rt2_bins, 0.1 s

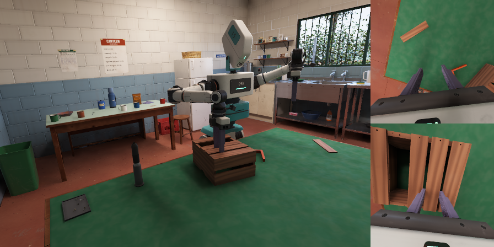R 449 -461 150, -1 -1 -100, 98 -21 0, 46. L 460 130 328, 0 0 -100, 50 -87 0, 62. Base. Camera 1207 -1101 555, -83 49 -26, 52 85 -5

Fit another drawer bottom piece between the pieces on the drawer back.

0 128 128 128 128 128 128 134 128 128 128 128 128 128 132 128 128 128
